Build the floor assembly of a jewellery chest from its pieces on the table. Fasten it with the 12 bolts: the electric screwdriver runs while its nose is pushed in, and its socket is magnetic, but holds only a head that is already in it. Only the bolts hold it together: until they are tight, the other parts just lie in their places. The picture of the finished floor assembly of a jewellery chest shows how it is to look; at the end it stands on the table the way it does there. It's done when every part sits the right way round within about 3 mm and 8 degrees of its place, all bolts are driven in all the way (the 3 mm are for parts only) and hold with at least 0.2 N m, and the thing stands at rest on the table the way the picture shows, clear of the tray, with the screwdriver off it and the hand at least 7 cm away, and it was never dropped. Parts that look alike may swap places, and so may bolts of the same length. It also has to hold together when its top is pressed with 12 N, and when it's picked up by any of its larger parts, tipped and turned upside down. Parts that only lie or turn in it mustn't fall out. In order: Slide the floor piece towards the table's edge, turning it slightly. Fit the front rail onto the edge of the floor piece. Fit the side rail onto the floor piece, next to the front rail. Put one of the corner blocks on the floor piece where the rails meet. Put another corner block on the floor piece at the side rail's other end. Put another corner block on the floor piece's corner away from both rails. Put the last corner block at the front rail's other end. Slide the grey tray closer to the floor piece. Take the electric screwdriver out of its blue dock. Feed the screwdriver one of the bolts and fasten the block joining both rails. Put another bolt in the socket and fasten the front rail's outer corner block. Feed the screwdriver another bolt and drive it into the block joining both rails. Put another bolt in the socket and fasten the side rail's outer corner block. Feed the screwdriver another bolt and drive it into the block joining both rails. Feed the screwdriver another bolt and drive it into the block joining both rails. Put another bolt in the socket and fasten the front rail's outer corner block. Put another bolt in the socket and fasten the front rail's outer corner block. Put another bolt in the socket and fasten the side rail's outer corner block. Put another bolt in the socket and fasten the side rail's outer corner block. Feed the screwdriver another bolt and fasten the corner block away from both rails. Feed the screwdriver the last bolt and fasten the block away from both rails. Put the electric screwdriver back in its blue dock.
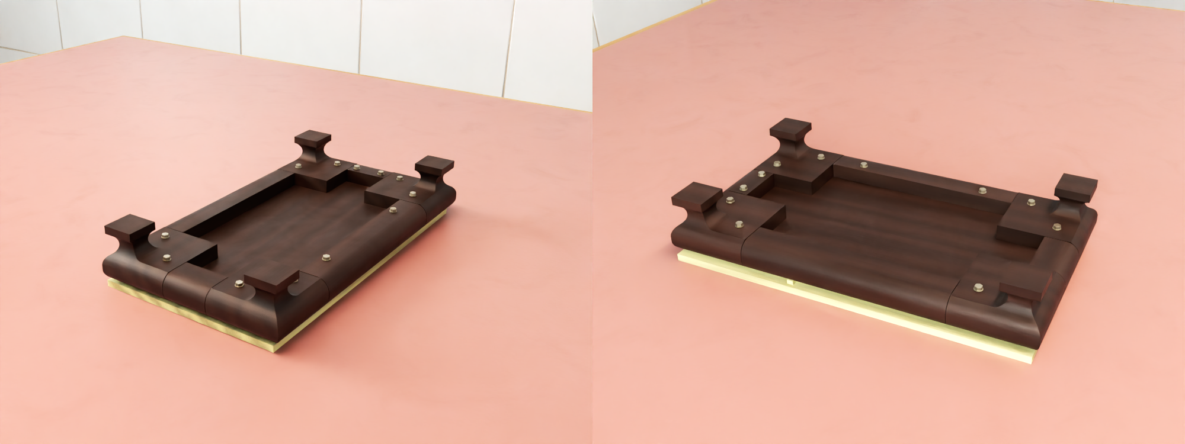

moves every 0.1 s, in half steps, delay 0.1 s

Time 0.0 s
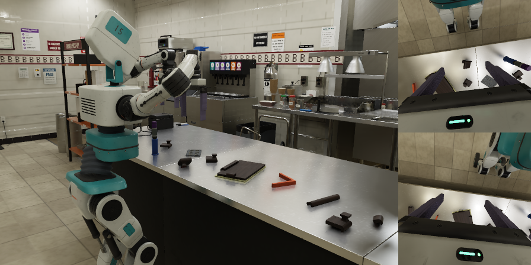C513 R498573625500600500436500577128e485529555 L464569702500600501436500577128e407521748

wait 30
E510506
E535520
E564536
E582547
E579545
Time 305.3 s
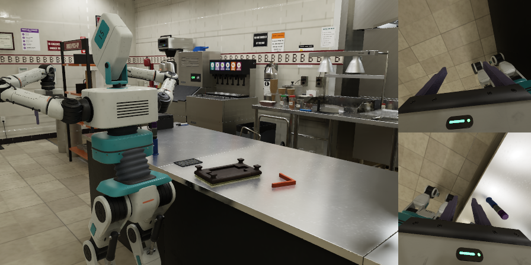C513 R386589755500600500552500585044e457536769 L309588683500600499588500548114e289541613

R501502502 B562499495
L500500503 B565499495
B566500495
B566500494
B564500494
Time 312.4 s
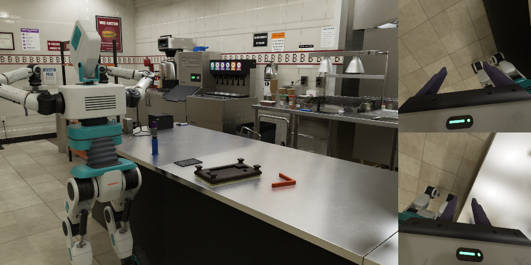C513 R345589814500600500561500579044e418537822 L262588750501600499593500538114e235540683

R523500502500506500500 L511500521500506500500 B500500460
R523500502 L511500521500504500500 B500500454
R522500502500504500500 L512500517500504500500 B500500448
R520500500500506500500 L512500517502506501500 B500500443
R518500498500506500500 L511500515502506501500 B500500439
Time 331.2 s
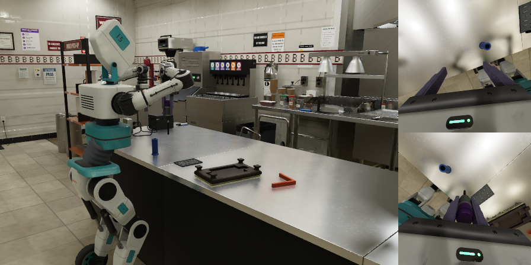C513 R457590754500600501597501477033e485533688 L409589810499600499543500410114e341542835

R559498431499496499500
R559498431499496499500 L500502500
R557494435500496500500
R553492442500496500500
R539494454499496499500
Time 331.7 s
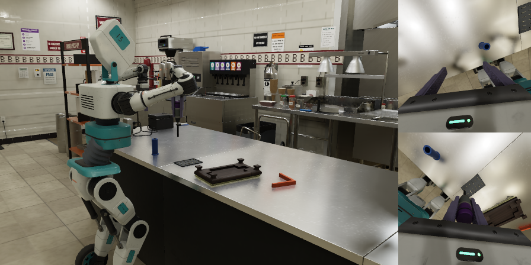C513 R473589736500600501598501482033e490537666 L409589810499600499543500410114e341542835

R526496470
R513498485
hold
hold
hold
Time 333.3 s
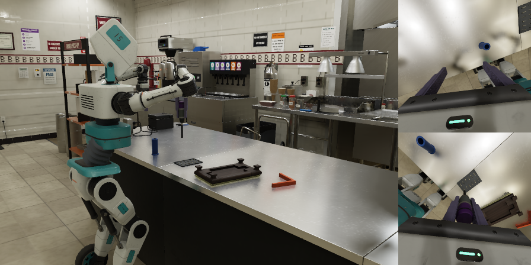C513 R478589730500600501599500483033e490540659 L409589810499600499543500410114e341542835

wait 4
B498500500
B491500500
B483500500
L498498499501500498500 B482500500
L498498499
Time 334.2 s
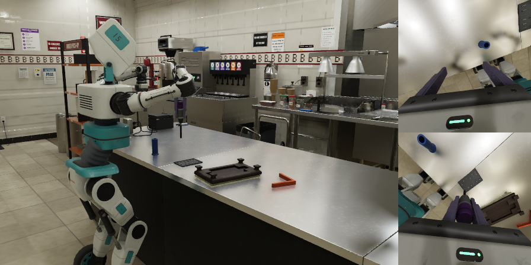C513 R476589728500600500599500483033e487540656 L406589808499600499543500410114e338542832

R503498499 L504502502 B499500496
R506500496499502502500 L511502500499502502500 B502500490
R504500484499504502500 L516500493499504502500 B501500482
R503498477500504500500 L518498488500506500500 B500500476
R502498477500506500500 L520500488501506498500 B499500469
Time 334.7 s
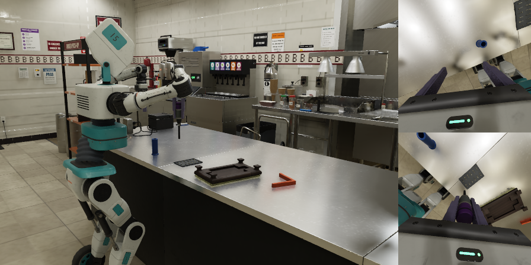C513 R475589721500600500598500479033e484540650 L409589805499600499539500408114e342542831

R504498478500506500500 L520500490500506500500 B500500463
R501498477500506500500 L520500490500506500500 B500500457
R501498477500506500500 L518500489500506500500 B500500452
R500498477500504500500 L516500488500504500500e515490491 B500500446
R498496479500504500500e490498479 L515500487500504498500 B500500441
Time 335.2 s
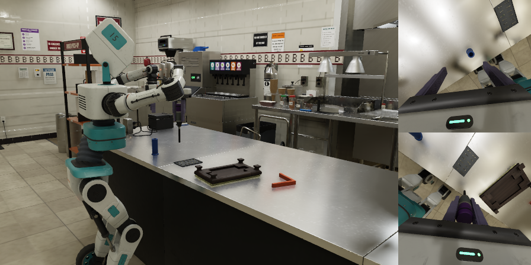C513 R476589698500600501591500459033e473541626 L429589793499600499519499402114e367541831

R499496482500504500500 L517498487500506498500 B500500436
R498498484500506500500 L514498488 B500500432
R497500484 L511500489500504500500 B500500428
R496498486500504500500 L508500490500504500500 B500500425
R494496486 L506500490 B500500422
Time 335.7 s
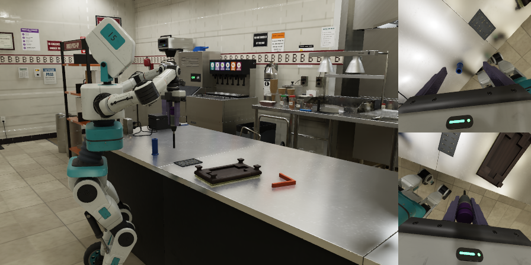C513 R470589666500600501576500435033e448542597 L453589770499600500490499400114e403539823

R493496491498502500500 L505500491500502500500 B500500420
R495498493498502500500 L505500491 B500500419
R497498495500502500500 L503500493500502500500 B500500418
R496498495 L501500496499502498500 B500500417
B500500417
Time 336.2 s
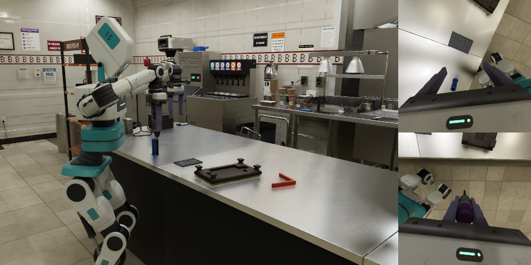C513 R453589632500600500550500413033e410543575 L470589737498600500458499409114e439539802

L500500500 B500500417
B500500418
R501498502 L499500503 B500500420
R504498502 L499500506 B500500423
R506498505 L499500508500498500500 B500500426
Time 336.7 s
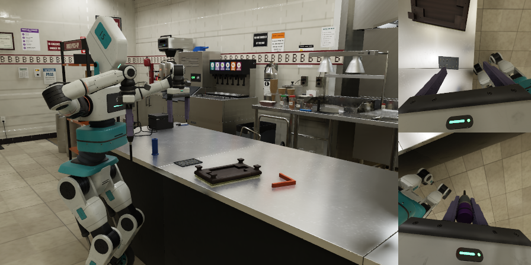C513 R426589608501600500521500402033e367543567 L476589701499600500432500427114e467539774

R508498506500498500500 L501500510 B500500429
R510498504500496500500 L500500511500498500500 B500500433
R512498505500496500500 L502500513500496500500 B500500438
R513498506500496500500 L504498514500496500500 B500500442
R515498506500496500500 L505500516500496500500 B500500447
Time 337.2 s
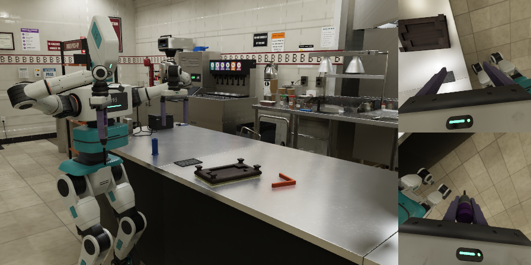C513 R402589595500600501496501400033e334542570 L472589674499600501416500446114e482539746

R515498506500496500500 L503500517500496500500 B500500453
R517498506500496500500 L505500518500496500500 B500500459
R519498507500494500500 L507500520500494500500 B500500464
R519498506500494500500 L507500520500494500500 B500500471
R521496506500496500500 L508500520500494500500 B500500478
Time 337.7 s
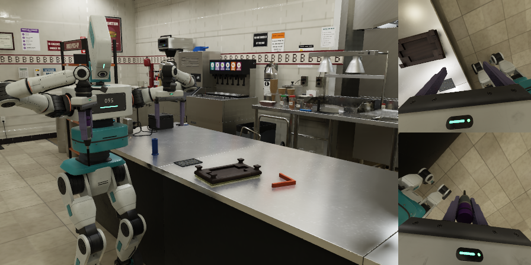C513 R387589591501600501483501401033e316541577 L468589660499600501410500457114e489540729

R524496505500494500500 L507500521500494500500 B500500484
R523498506498494499500 L510500522500494500500 B500500491
R522498505498494499500 L510498522500494500500
R522498505500494500500 L508498521
R516498503 L506500516500496500500
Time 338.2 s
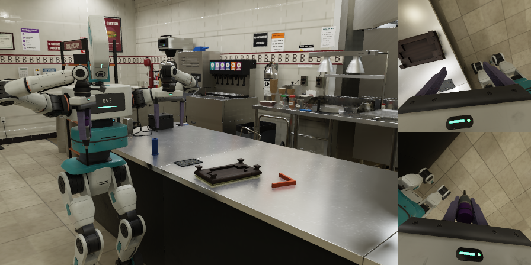C513 R387589591501600500483500401033e316540578 L468589660499600501410500457114e491541729

R508498501500498500500
R502498501 L501500503
hold
L501500503
hold
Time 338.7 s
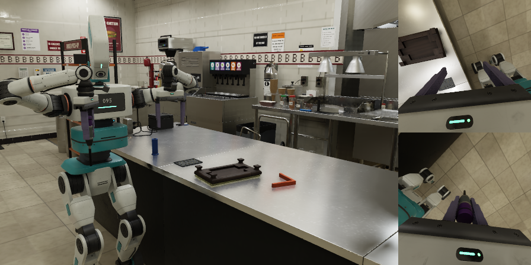C513 R390589592501600500485500401033e319540578 L469589663499600501411500455114e491541731

hold
hold
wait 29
B505500500
B515500500
B526500500
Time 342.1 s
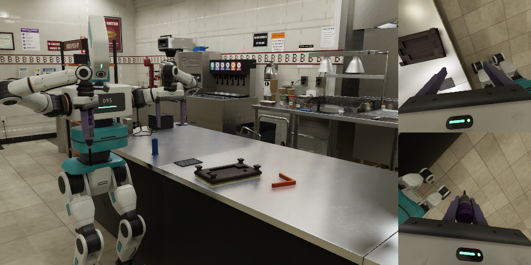C513 R390589591501600500485500401033e319540578 L469588662499600501411500455114e492542731

B536500500
B544500500
B552500500
B558500500
B562500500
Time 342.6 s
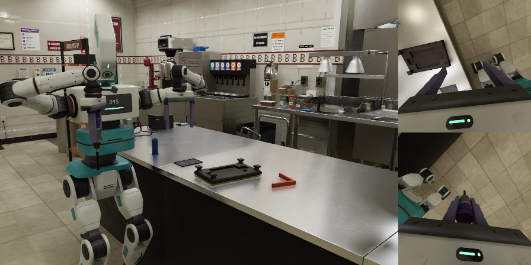C513 R404589576501600500485500401033e333540562 L483588647500600501411500455114e505542715

B565500500
B566500500
B566500500
B564500500
B560500500
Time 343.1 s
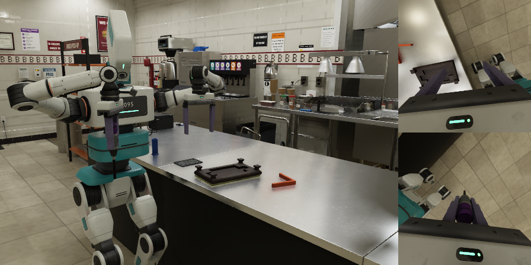C513 R428589549501600500485500401033e357540536 L507589620499600501411500455114e529542688

B555500500
B548500500
B540500500
B530500500
B520500500
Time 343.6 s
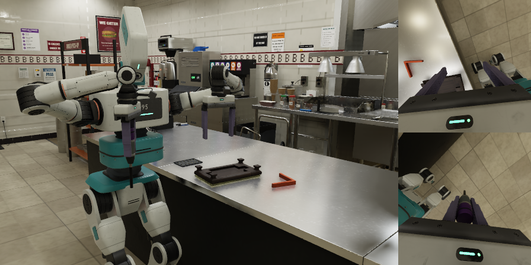C513 R447589527500600500485500401033e376540514 L526589598499600501411500455114e549542667

B510500501
hold
hold
hold
hold
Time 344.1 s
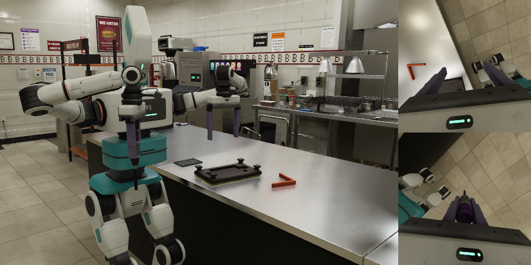C513 R451589524501600500486500401033e380540510 L530589595499600501411500455114e552542663

hold
hold
hold
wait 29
R502498501 L501500503 B500500503
R505498502500498500500 L501500507500498500500 B500500509
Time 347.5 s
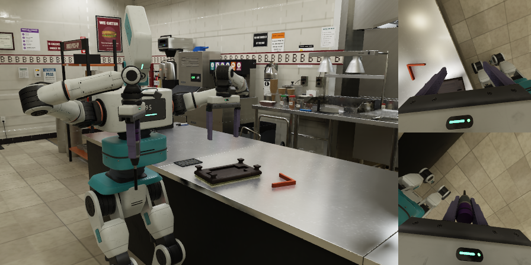C513 R451589523501600500486500401033e380540510 L530589595499600501411500455114e552542663

R514498504500496500500 L505500513500496500500 B500500517
R521498507500494500500 L509500519500494500500 B500500524
R523498509500494500500 L508500524500494500500 B500500530
R523498507500494500500 L506500523500494500500 B500500536
R523498508500494500500 L504500522500494500500 B500500543
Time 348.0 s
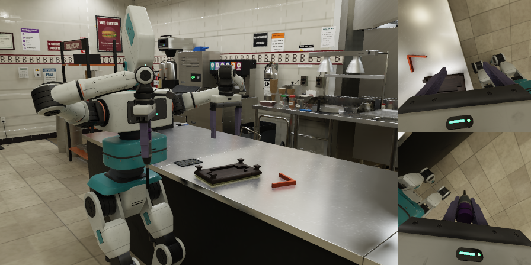C513 R463589527500600501497501400033e393539507 L534589606499600501416500445114e550542676

R522498510498494499500 L503500523500494500500 B500500549
R520496510498494499500 L504500524500496500500 B500500555
R518496510 L502500523500496500500 B500500560
R516498512500496500500 L500500520500494500500 B500500565
R514498511500496500500 L499500517 B500500569
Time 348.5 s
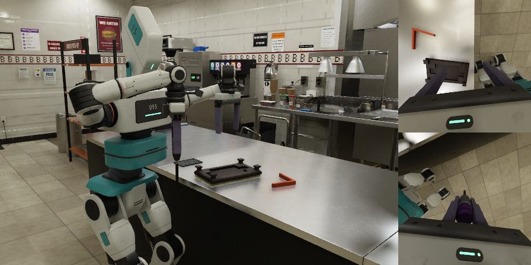C513 R488589540500600500521500402033e424538505 L537589634499600500432500427114e537544706

R512498511500496500500 L498500517500496500500 B500500572
R510498510499496499500 L498500516500496500500 B500500575
R509498511500496497500 L498498513501496502500 B500500578
R507498509502496499500 L496498511 B500500581
R506498508 L496500508500498500500 B500500582
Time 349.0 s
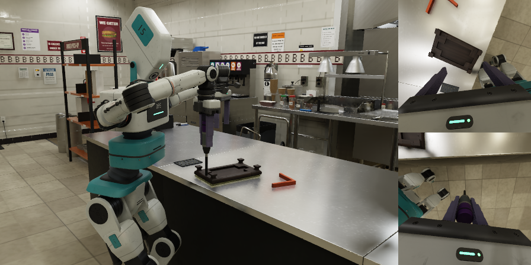C513 R514589565501600500551500414033e463538513 L531589670499600500459500409114e510545738

R504498507 L497500507 B500500583
L498500505 B500500583
B500500583
B500500582
L499500498 B500500580
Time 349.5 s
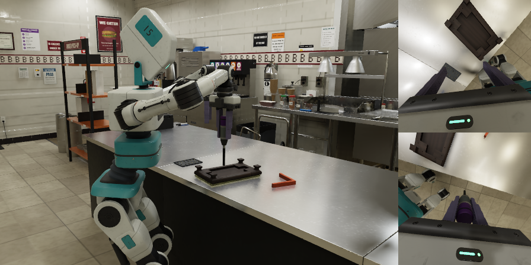C513 R532589598500600501576500435033e500538532 L513589703499600500491500400114e472545760

R497498497 L501500496 B500500577
R497498492 L505500495 B500500575
R499498490500502500500 L507500493500502500500 B500500572
R500498490 L508500494500504500500 B500500568
R500498488500504500500 L508500492500504500500 B500500563
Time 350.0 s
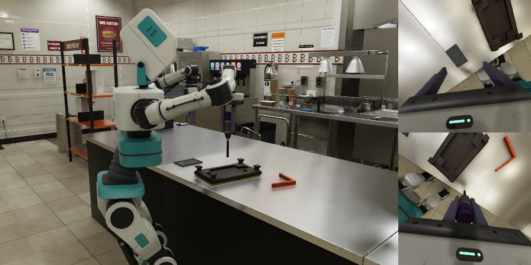C513 R537589630500600501591500460033e526538558 L490589725499600500520500402114e434545768

R499496484 L511498491500504500500 B500500558
R500496482500504500500 L513498491500504500500 B500500553
R501498484500504500500 L515500492500504500500 B500500548
R502500482500506500500 L516500491500504500500 B500500542
R503498480500506500500 L518500492500504500500 B500500535
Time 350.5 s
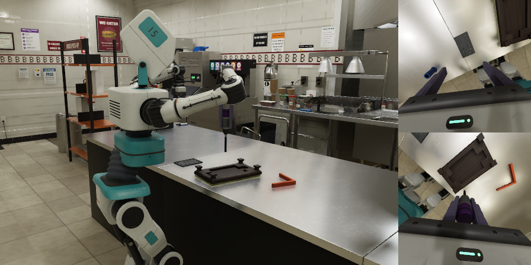C513 R536589651500600501597500477033e539539578 L472589736499600499537500407114e408544767

R504498476500506500500 L519500491500506500500 B500500529
R505498476500506500500 L522500490500506500500 B500500522
R505498477500506500500 L522500490502506501500 B500500515
R506498477500506500500 L522500491502506501500 B500500508
R504498476500506500500 L522500491500506500500 B502500502
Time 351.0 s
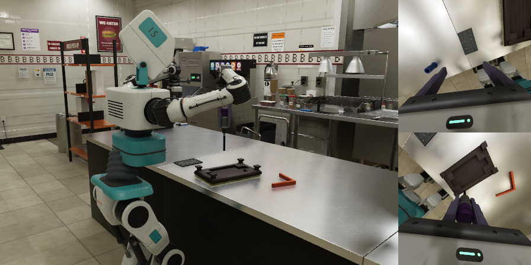C513 R535589656500600501598500481033e544540584 L467589738499600499541500409114e401543764

R504498478500506500500 L520500492500506500500 B507500500
R503498486 L515500495 B510500500
R502498494 L507500498
L501500498
R497496497
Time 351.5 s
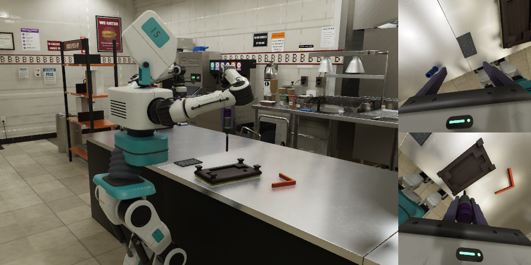C513 R539589654499600501598501478033e546540581 L474589738498600500538500408114e408542766

hold
hold
hold
hold
hold
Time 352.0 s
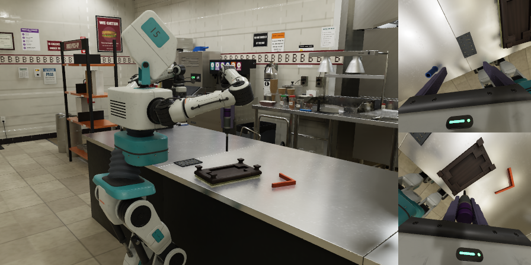C513 R538589653500600501598500478033e546541581 L473589738499600500538500408114e408542765

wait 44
L500500500500500500460
L502508501500506500460
L508520501500514500460
L513536500500524500460
L516550502500534500460
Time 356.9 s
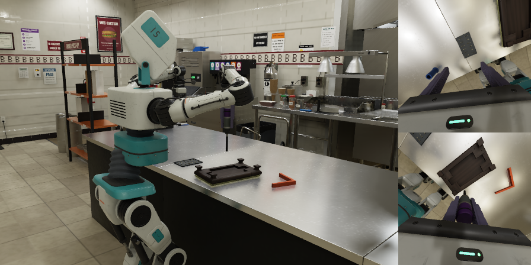C513 R538589653500600501598500478033e546541581 L474591738499600500533500406088e408543766

L520562503500542500460
L524570504500546500460
L525572502500548500460
L525572500499548497500
L527572501499548497500
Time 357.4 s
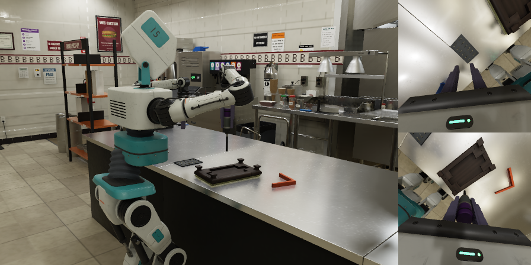C513 R538589653500600501598500478033e546541581 L480608738498600500494500400034e412551767

L528570504501548498500
L529570502501548498500e520524497
L525572502500548500500
L525570502500548500500
L525570502501548498500
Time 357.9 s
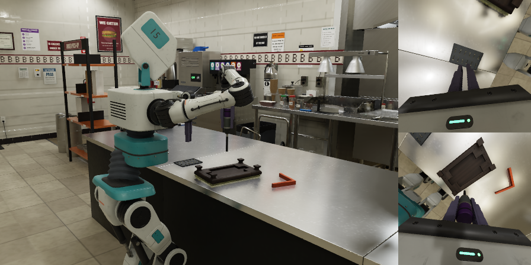C513 R538589653500600501598500478033e546541581 L488628739498600500450500413012e418560766

L525572502499548497500
L525572502499546497500
L521566501501540498500
L514558503501530498500
L509546503500520500500
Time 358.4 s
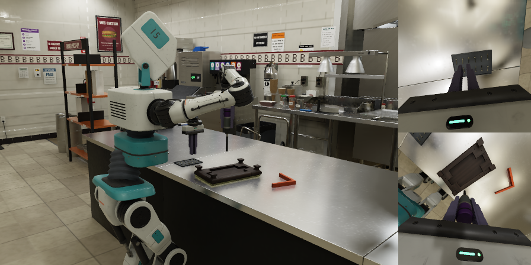C513 R538589653500600501598500478033e546541581 L494647740499600500418500442012e424569764

L506532502500510500500
L502518501501504498500
hold
hold
hold
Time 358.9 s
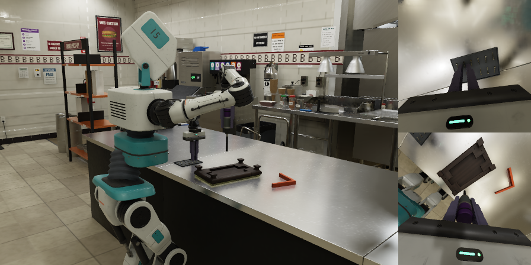C513 R538589653500600501598500478033e546541581 L496655740500600501413500451012e426573763

hold
L500500500
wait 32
L500502500
L500504500500498500500
L500506500
L500508500500498500500
L498510499500498500500
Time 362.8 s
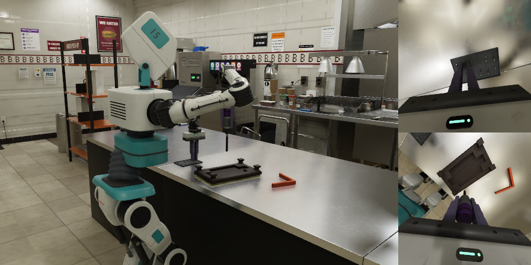C513 R538589653500600501598500478033e546541581 L496656740500600501413500450012e426573763

L498510499
L498508499
L500506500
L500504500
hold
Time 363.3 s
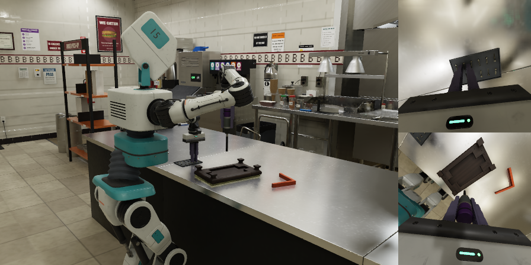C513 R538589653500600501598500478033e546541581 L495658740500600501414500449013e426574763

L500502500500500500487
hold
hold
hold
hold
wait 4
